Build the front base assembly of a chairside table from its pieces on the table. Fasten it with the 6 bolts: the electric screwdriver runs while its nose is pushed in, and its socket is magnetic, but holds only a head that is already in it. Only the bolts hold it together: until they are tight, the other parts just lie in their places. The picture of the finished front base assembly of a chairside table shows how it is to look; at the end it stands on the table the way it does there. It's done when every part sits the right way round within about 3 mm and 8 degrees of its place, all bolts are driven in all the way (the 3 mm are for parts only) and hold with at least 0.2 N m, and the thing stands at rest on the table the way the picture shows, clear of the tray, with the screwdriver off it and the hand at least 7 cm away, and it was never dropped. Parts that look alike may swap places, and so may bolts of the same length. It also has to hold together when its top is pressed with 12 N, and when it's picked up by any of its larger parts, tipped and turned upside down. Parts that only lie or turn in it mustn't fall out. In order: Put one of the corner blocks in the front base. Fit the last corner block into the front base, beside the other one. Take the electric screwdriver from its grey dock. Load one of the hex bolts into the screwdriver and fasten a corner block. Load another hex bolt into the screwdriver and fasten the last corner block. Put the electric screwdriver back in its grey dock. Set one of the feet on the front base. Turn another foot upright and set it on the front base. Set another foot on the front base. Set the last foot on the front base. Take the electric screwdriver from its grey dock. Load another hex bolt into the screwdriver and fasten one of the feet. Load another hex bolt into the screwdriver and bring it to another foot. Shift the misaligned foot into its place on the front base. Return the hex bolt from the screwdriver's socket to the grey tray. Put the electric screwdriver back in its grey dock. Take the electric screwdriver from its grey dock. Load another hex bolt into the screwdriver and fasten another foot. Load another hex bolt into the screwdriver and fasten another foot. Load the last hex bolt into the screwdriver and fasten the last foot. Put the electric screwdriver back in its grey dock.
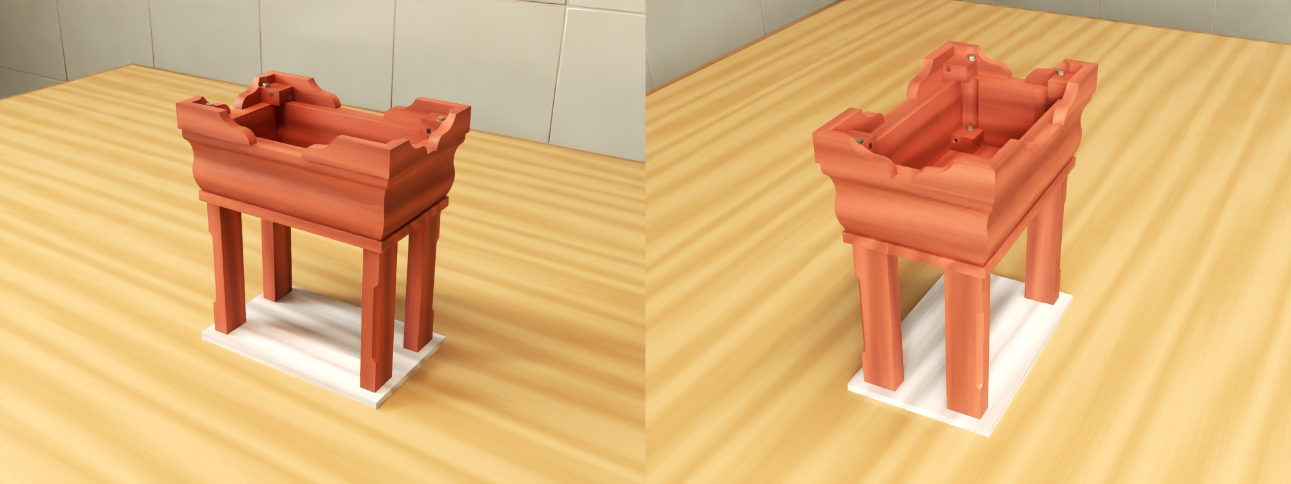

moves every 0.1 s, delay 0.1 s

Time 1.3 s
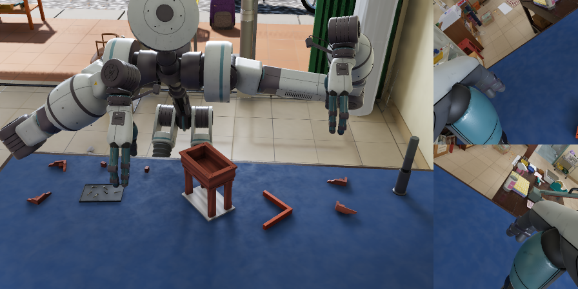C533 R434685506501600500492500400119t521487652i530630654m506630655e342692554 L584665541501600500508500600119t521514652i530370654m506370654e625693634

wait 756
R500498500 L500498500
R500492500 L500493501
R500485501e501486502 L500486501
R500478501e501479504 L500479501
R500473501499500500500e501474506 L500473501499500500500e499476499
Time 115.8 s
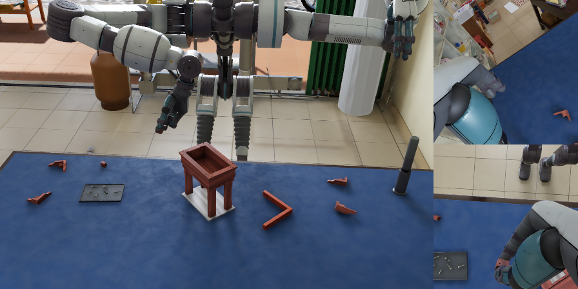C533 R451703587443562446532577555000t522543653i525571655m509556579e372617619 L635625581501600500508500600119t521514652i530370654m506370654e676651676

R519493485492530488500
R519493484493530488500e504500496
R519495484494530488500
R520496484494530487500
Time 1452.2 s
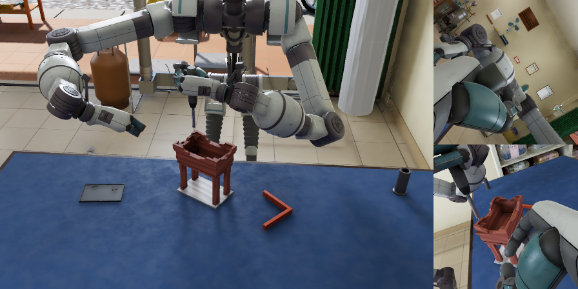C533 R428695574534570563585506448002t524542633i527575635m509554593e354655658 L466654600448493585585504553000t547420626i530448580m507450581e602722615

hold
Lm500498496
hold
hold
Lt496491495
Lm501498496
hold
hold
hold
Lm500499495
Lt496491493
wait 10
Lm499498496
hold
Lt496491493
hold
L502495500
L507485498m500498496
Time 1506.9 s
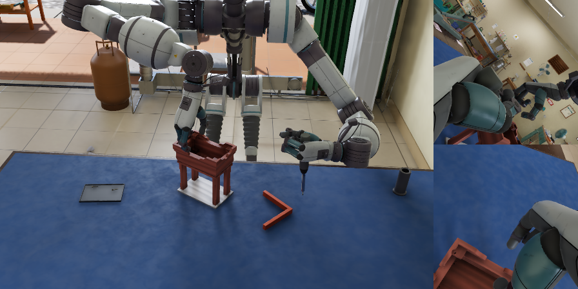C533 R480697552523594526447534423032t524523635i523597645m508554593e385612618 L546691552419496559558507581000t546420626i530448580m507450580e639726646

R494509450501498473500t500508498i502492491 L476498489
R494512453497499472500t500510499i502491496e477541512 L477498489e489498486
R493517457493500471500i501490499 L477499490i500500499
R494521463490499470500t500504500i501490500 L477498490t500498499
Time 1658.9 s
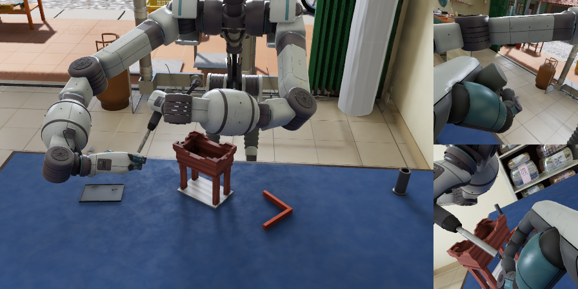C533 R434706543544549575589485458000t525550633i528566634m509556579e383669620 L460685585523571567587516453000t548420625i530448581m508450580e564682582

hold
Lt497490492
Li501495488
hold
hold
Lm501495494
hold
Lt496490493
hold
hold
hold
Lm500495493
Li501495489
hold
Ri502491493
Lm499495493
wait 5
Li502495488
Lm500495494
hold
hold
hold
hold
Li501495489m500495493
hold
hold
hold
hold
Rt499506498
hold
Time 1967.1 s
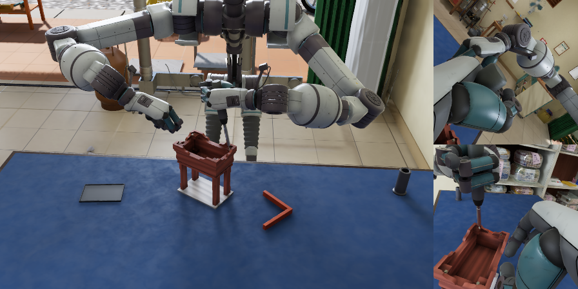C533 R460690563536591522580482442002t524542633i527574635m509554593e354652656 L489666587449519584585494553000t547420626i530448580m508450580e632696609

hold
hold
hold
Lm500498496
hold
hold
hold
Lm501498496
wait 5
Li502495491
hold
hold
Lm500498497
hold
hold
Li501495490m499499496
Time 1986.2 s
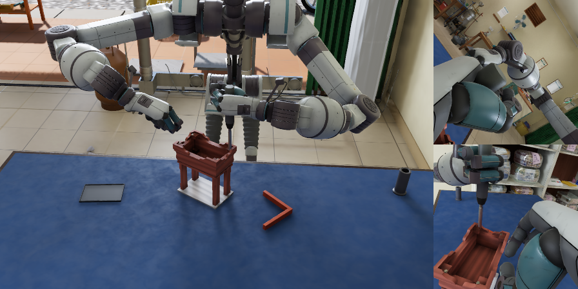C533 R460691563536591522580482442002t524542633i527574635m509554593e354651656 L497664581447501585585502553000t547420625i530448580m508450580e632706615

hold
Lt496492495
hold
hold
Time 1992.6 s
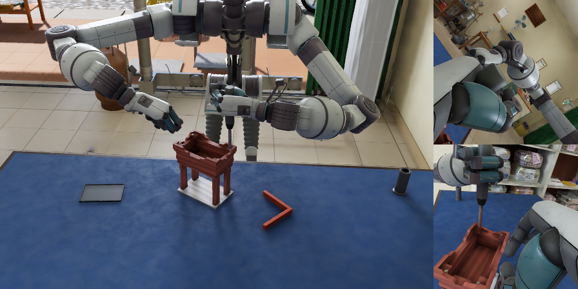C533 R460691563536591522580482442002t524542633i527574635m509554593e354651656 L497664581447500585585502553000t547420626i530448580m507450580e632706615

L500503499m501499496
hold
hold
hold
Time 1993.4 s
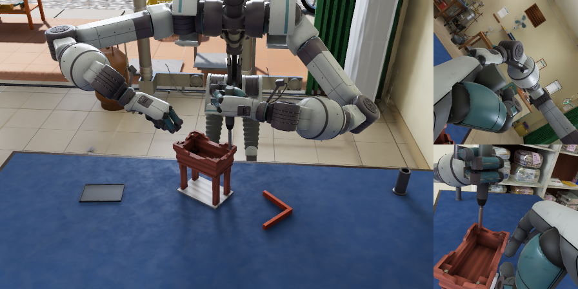C533 R460691563536591522580482442002t524542633i527574635m509554593e354651656 L497664581448500585585502552000t547420626i530448580m508450580e632706615

L500502500
hold
L500503500
hold
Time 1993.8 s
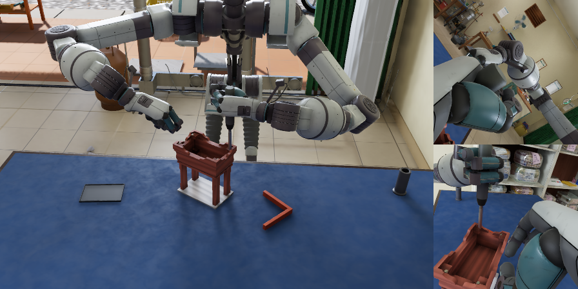C533 R460691563536591522580482442002t524542633i527574635m509554593e354651656 L497664581448500585585502552000t547420626i530448580m508450580e632707615

hold
hold
Lm499498496
L500503500
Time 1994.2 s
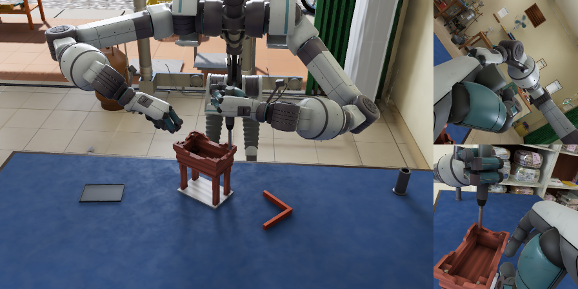C533 R460691563536591522580482442002t524542633i527574635m509554593e354651656 L497664581448500585585502552000t547420626i530448580m508450580e632707615

hold
hold
hold
Lm500498496
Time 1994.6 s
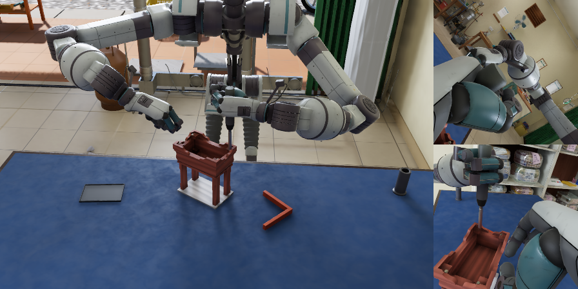C533 R460691563536591522580482442002t524542633i527574635m509554593e354651656 L497665581448500585585502552000t547420626i530448580m507450580e632707615

hold
hold
hold
Lm501498496
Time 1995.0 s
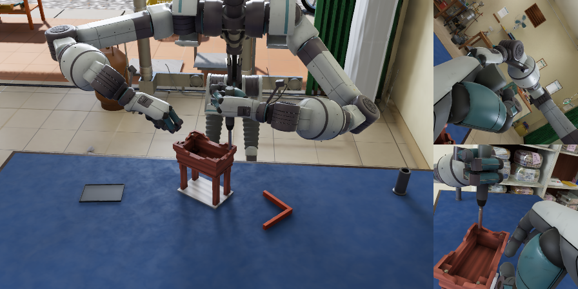C533 R460691563536591522580482442002t524542633i527574635m509554593e354651656 L497665581448500585585502552000t547420626i530448580m507450580e632707615

hold
L499503500
hold
Lm500498497
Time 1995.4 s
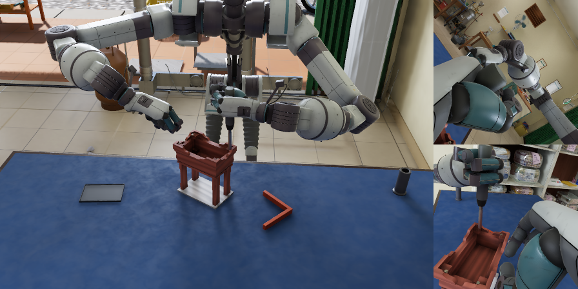C533 R460691563536591522580482442002t524542633i527574635m509554593e354651656 L497665581448500585585502552000t547420626i530448580m508450580e632707615

hold
hold
L500502499
L500503499
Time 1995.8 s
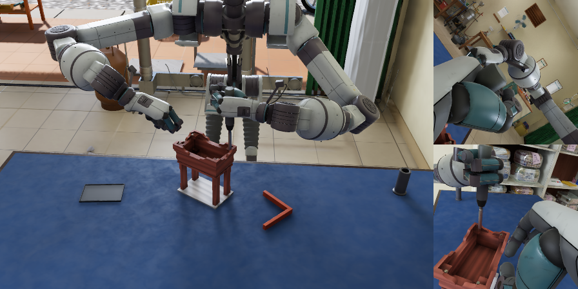C533 R460691563536591522580482442002t524542633i527574635m509554593e354651656 L497665581447500585585502553000t547420626i530448580m508450581e632707615

hold
hold
Lm500499496
hold
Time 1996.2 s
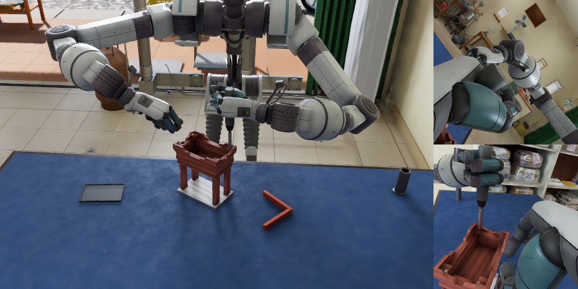C533 R460691563536591522580482442002t524542633i527574635m509554593e354651656 L497665581447500585585502553000t547420626i530447581m508449581e632707615

hold
L500503500t496492494
L500503500
hold
Lm499499496
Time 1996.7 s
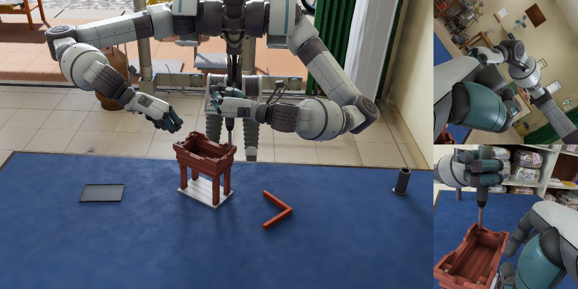C533 R460691563536591522580482442002t524542633i527574635m509554593e354651656 L497666581448500585585502552000t547420626i530447580m507450580e632707616

hold
hold
L500503499i501496489m500499496
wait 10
Lm501499497
hold
L496504502500500498500
L489507507495500492500
L484509511492500489500
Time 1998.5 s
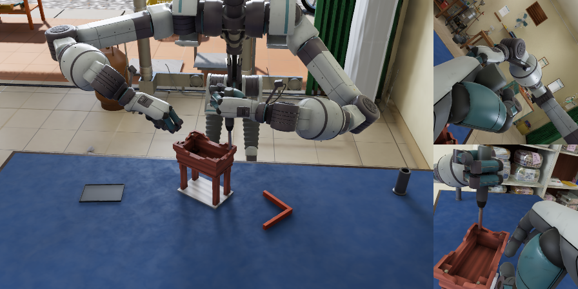C533 R460691563536591522580482442002t524542633i527574635m509554593e354651656 L495667582448506585585500552000t547420626i530447580m508450581e632705614

L483511512492500488500m500499496
L483513511492499488500
L483513511492499488500m499499496
L484514511492499489500
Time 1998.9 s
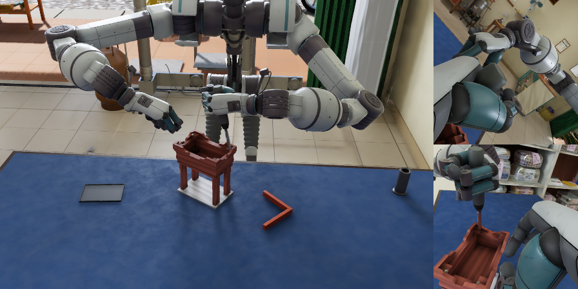C533 R460691563536591522580482442002t524542633i527574635m509554593e354651656 L488672587450525583584492553000t547420626i530447580m508450581e632697608

L484515511492500489500e499479487
L488512508493500491500
L494505504
L498499501
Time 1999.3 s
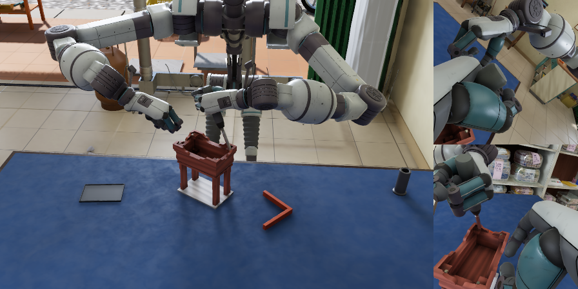C533 R460691563536591522580482442002t524542633i527574635m509554593e354651656 L483677591454538580583487554000t547420626i530448580m507450580e631690604

L500495501
L498492502
L497489502m500499496
L496489502
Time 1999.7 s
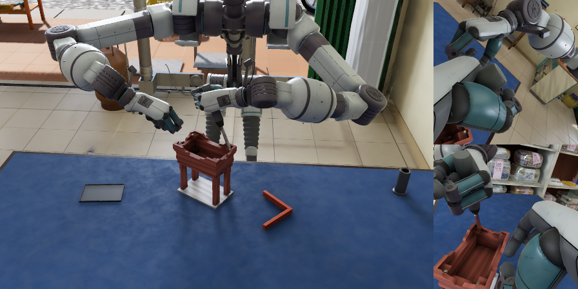C533 R460691563536591522580482442002t524542633i527574635m509554593e354651656 L483674592454537581583487554000t547420626i530448580m507450580e630690603

L498494501499500499500
hold
hold
hold
L500499500m501499496
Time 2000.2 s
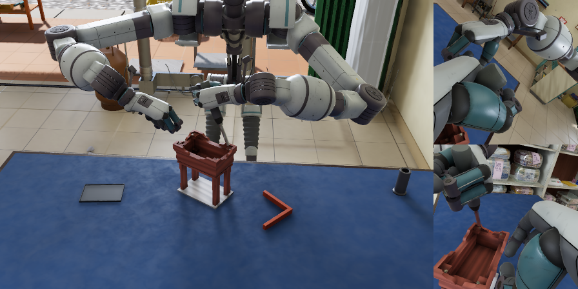C533 R460691563536591522580482442002t524542633i527574635m509554593e354651656 L482673592454538580583487554000t547420626i530448580m508450580e630689603

hold
hold
hold
Lt496493494
hold
Lm500499497
hold
hold
hold
Lm499499496
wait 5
Lm500499497
hold
hold
Lt496492495m501498497
hold
hold
Lm500499496
hold
Lt496492495
hold
hold
Li502496490
hold
Lt496492494
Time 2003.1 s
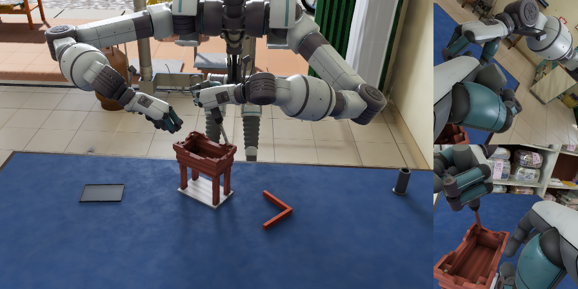C533 R460691563536591522580482442002t524542633i527574635m509554593e354651656 L482673592454538580583487554000t548420626i530448580m508450581e630689602

hold
hold
Li501496490
hold
hold
Lm499498496
hold
hold
hold
hold
Lt496492494
Lm500499496
Li501495490
hold
hold
Lt496492494m501498496
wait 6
Lm500498496
hold
hold
Lm499498496
hold
hold
hold
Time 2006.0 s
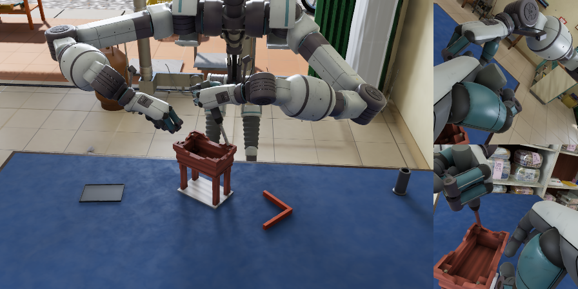C533 R460691563536591522580482442002t524542633i527574635m509554593e354651656 L482673592454538580583487554000t547420625i530448580m508450580e630689602

hold
hold
Lt496492493m500499497
hold
hold
Lt496492494m501498496
hold
hold
hold
Lt496492495
hold
hold
Lm500499496
hold
hold
Lm499499496
hold
hold
hold
hold
Lm500498497
hold
hold
hold
Lt497492494m501499496
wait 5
Lm500499496
hold
hold
hold
Li500495490
Lm499499496
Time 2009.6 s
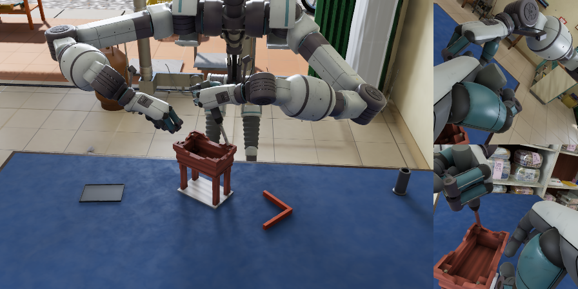C533 R460691563536591522580482442002t524542633i527574635m509554593e354651656 L482673592454538580583487554000t548420626i530448580m508450580e630689602

hold
hold
Li501495489
Lt496492495
Lm500498497
hold
Li502495490m501498497
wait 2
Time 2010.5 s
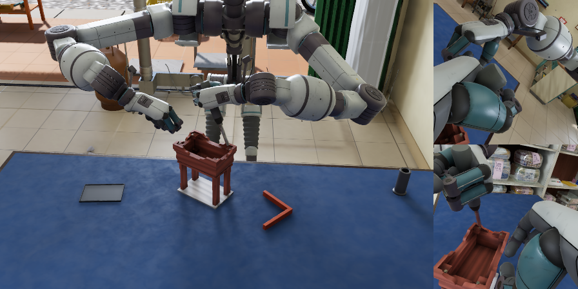C533 R460691563536591522580482442002t524542633i527574635m509554593e354651656 L482673592454538580583487554000t547420626i530448580m508450581e630689602

Lt496491494m500499496
hold
hold
hold
hold
Lt496492493
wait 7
Li501495489
hold
Le498504500
Le492515502
Le487525505
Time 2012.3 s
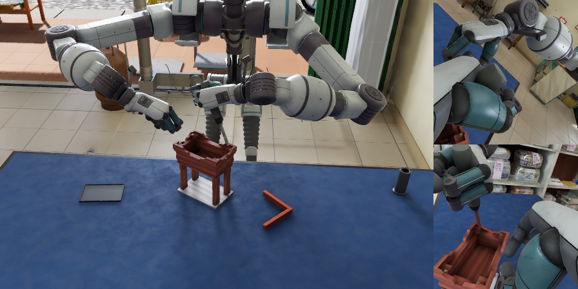C533 R460691563536591522580482442002t524542633i527574635m509554593e354652656 L482673592454538580583487554000t547420625i530448580m508450580e629692603

Le483528506
Lm499499496e481529506
Le479529506
Le480526506
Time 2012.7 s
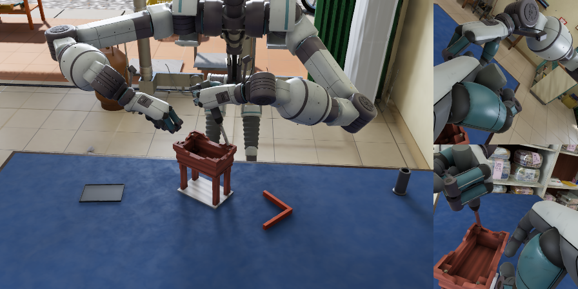C533 R460691563536591522580482442002t524542633i527574635m509554593e354652656 L482673592454538580583487554000t547420625i530448580m507450580e621704606

Lm500499496
hold
hold
hold
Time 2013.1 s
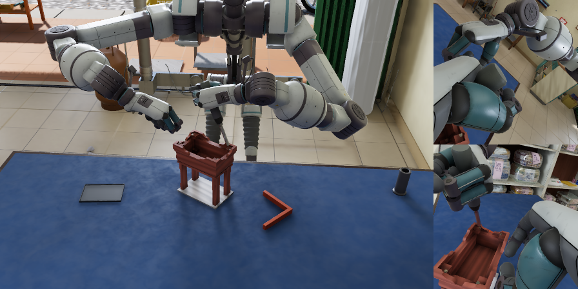C533 R460691563536591522580482442002t524542633i527574635m509554593e354651656 L482673592454538580583487554000t547420625i530448580m507450580e618708607

hold
hold
hold
Lm501499496
hold
Lt497492495
hold
hold
hold
Lm500499496
hold
Lt496492494
hold
hold
hold
Lm499499497
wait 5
Lm500499496
hold
Lm501498496
hold
Lt496492493
hold
hold
hold
R498500500 L501499500
R488499497500500502500 L505495500499499500500
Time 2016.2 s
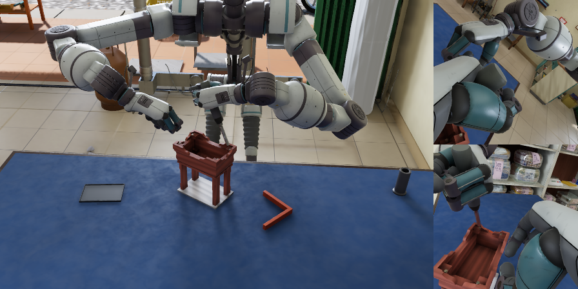C533 R460691563536591522580482442002t524542633i527574635m509554593e354651656 L482673592454538580583487554000t547420625i530448580m508450580e618708607

R476497494500501504500 L511491500499498500500t496492495
R464495490500502506500 L522491497499497500500
R456493488500502509500 L532495495499496500500m500499497
R452493486500503511500e498487503 L538498494499494500500
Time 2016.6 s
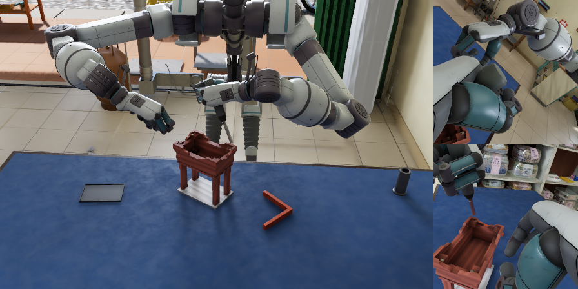C533 R449690560531593522580487441002t524542633i527574635m509554593e353650658 L488670591451538579581487557000t547420626i530448580m508450580e625706611

R451493484501503513500 L539499494499494501500
R451493483501503515500 L539500494499493501500m499498496
R451493483500503516500 L538501493500493501500
R451494484500504516500e502487496 L538501493500493501500
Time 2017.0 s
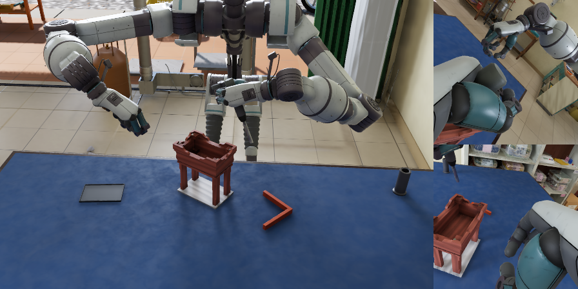C533 R428687554515596522578502438002t524542633i527574635m509554593e353645658 L503670588443537573576489565000t547420626i530448580m507450580e640705621

R450494486500504517500t500498500i500502500 L539502493500493501500e531496530
R450494485501504517500t500494500i499506500e503487493 L539502494499492501500
R451496484501504518500t500491500i499509500 L538504495499492501500
R452491481500504517500t500489502i499510500 L538500493499491501500i501495490m500499496
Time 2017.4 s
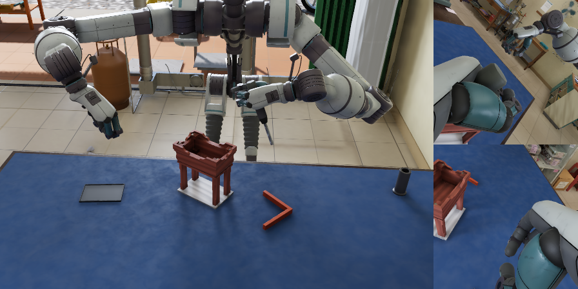C533 R406685548495597523572519433007t524538633i526578635m509554593e354640656 L519671585434535566568491573000t547420626i530448580m507450580e653703635

R452494482500504517500t500490502i499511500 L538503494500491502500
R450494483500503516500t500489503i498511503e505489489 L537502494500490502500m501499497
R450495484500503516500t497489508i498508507 L537502494499490502500e526489535
R451495484500503514500t496489512i497507511 L538501493499490502500
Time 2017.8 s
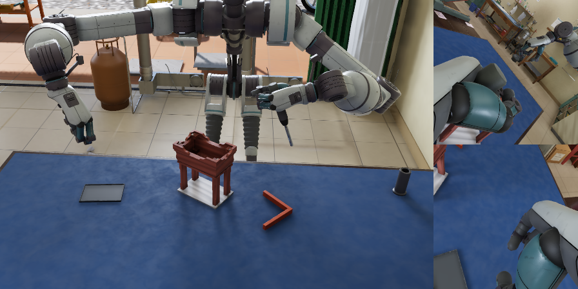C533 R385683541476594524563534430028t524525636i524592637m509554593e356637652 L534672582424533556558493581000t547420626i530448580m508450580e665700650

R455493484500502512500t498491514i498510516 L539499493499490502500
R461497487500502510500t502489511i498510512 L538503495500490502500
R467496489500501508500t503489506i500512506 L538501495500490503500
R473496492500501506500t502490502i500510501 L538500495499490503500
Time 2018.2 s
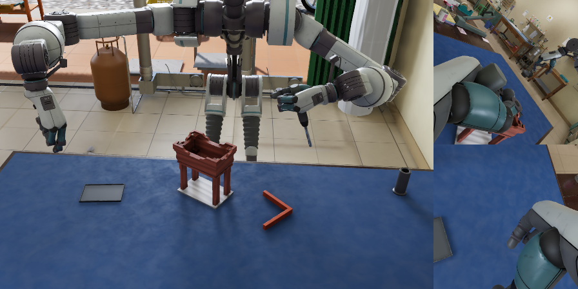C533 R367681536464590526554543428049t522511652i521605654m509554593e358635648 L549672578416530544545496589000t547420626i530448580m508450581e673695666

R479497493500500505500t499490500i500511500 L538501495499490503500
R488499496t499489500i500511500 L538502495500490503500
R495500498t498488500i500508501 L538503495500490503500
Rt499488499i500508499 L537503495500490503500m500499496
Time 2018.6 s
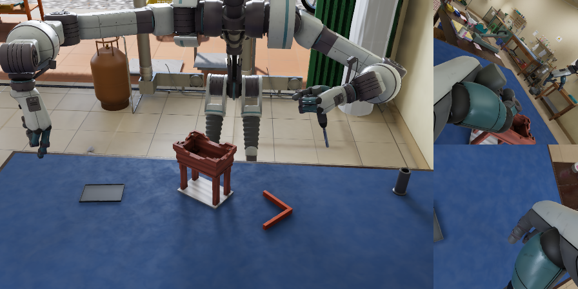C533 R360680534459588526552546428070t522497653i521620654m509554593e359634646 L564672575408525531532498595000t547420626i530448580m508450580e676695680

Rt499491499i500508498 L537503495499490503500e497510530
Rt500495499 L537502494499490503500
L538502494500490503500
L537502494500490504500
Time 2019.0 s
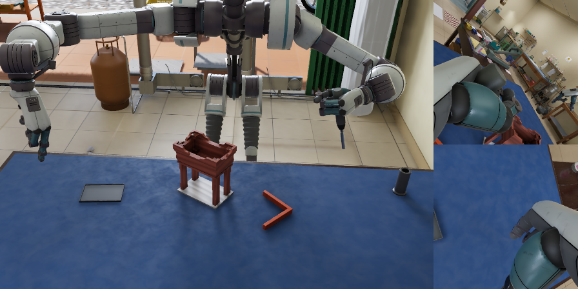C533 R359680534459587526552546428085t521486652i521629653m509554593e359634646 L579673572404520517518500598000t547420626i530448580m508450580e674700692

L537502495499490504500m499498497
L537502495499491504500
L537502495499491503500
L537502494499491503500i502496489e494508515
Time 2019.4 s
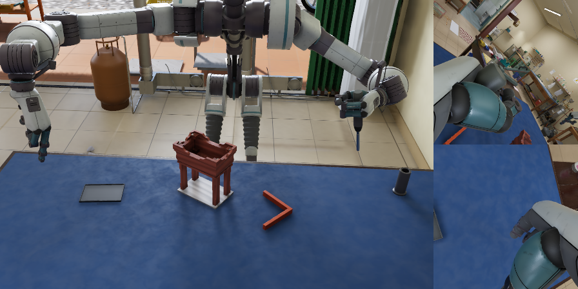C533 R359680534459587526552546428085t521486652i521630653m509554593e359634646 L595674569401514504504501600000t547420626i530448580m507450581e670707700

L537501494499491503500m500499496
L537502493500492503500
L537502493500492503500
L537502492499492503500m501499496
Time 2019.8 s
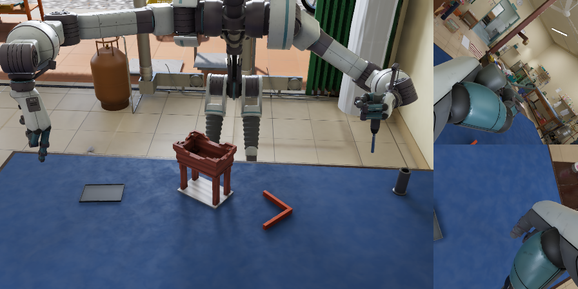C533 R359680534459587526552546428085t521486652i521630653m509554593e359634646 L610674566401509491492502600000t547420626i530448580m507450580e667711705

L537501493499492503500
L537501494499493503500
L536502494499493503500e497503502
L536503494499494503500i501495490
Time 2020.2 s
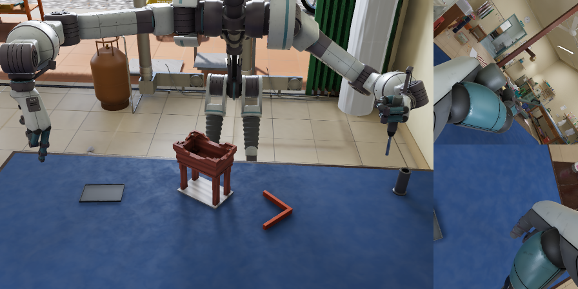C533 R359680534459587526552546428085t521486652i521630653m509554593e359634646 L625675562402503481481503598000t547420626i530448580m508450580e664715706

L535504495500494502500m500498497
R500500500 L535506495500495502500
L531508495500496501500
L521513496
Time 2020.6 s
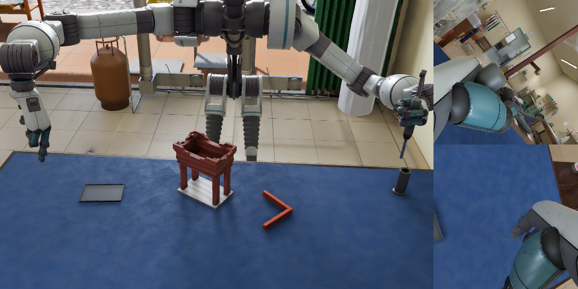C533 R360680534459587526552546428085t521486652i521630653m509554593e359634646 L640677559404499474474502596000t547420626i530448580m508450581e662717705

L511515497500499500500
L503512499m499498496
L500505500500499499500
L499499500
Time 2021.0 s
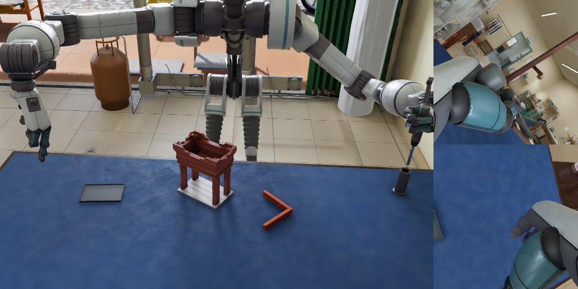C533 R360680534459587526552546428085t521486652i521630653m509554593e359634646 L644682558404497472472502596000t547420626i530448580m507450580e660720704

hold
hold
Lm500499496
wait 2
Li501495490m501498497
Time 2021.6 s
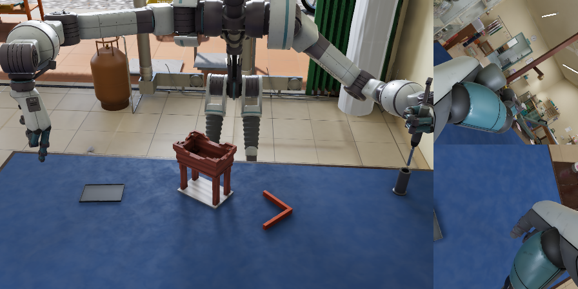C533 R360680534459587526552546428085t521486652i521630653m509554593e359634646 L644682558404498472472503596000t547420626i530448580m508450580e660719704

Lt497492494
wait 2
Lm500499496
hold
Lt496492494
hold
L500501501
L500506503
L500512505
L500517504e496504505
